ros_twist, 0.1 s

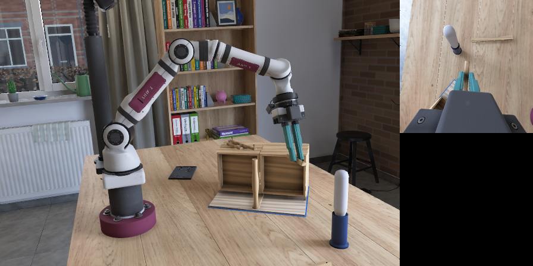R 464 -204 217, 2 -35 -94, -100 -1 -2, 11. Camera -18 -1036 523, 24 94 -23, 96 -26 -6

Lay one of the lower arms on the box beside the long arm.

twist: {linear: {x: 0.050, y: 0.220, z: 0.006}, angular: {x: 0.03, y: 0.00, z: 0.21}}
gripper: {position: 0.000}
